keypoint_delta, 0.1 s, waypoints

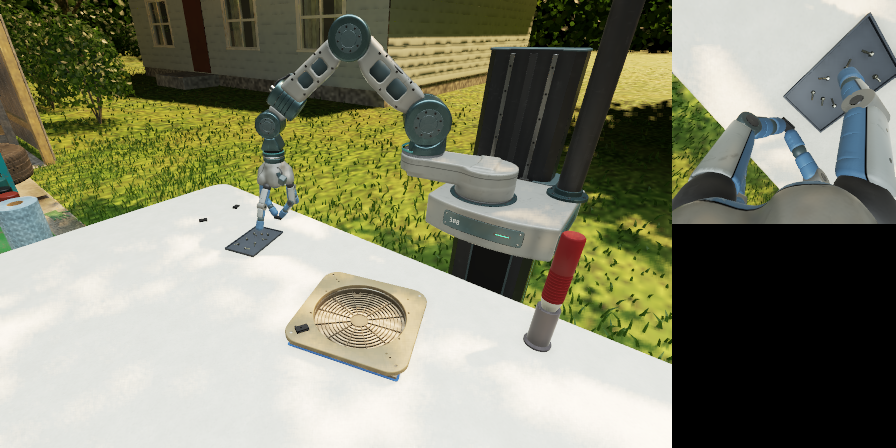R -173 467 968, 0 100 0, -91 0 42, 5, tips 0 -10 157, 97 0 156, 0 14 157, -98 0 156. Base. Camera 523, 0 47 88, 100 0 0

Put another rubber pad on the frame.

R548478443498501505505501497t500510495i500500500m500482490r500500500 B500500500
